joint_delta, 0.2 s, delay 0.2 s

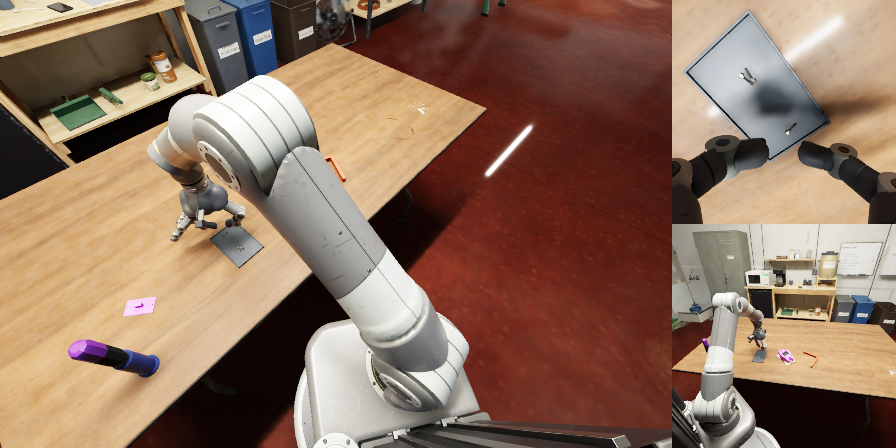R joints -42 38 -3 89 -14 62 -66, 523 387 58, -1 -1 -100, 5 100 -1, 24, tips 0 -25 158, 30 125 157, 0 22 160, -30 120 161. Torso joints 633. Base. Camera 10 144 731, 56 -11 -82, -19 -98 0

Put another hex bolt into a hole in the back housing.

R498520506508510461514499t500500500i500499501m500500500r500504496
